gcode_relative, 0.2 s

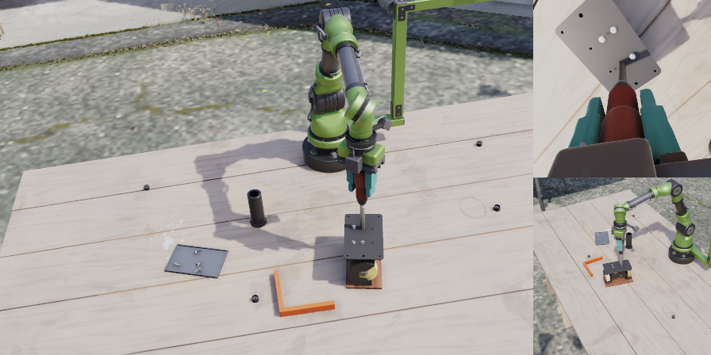R 432 0 237, 1 0 -100, -65 -76 -1, 35. Camera 1516 -245 1210, -77 2 -64, 11 99 -11

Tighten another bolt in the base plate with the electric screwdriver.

G91 G1 X-0.3 Y-0.1 Z-1.5 A0.0 B0.0 C0.0 S24.9
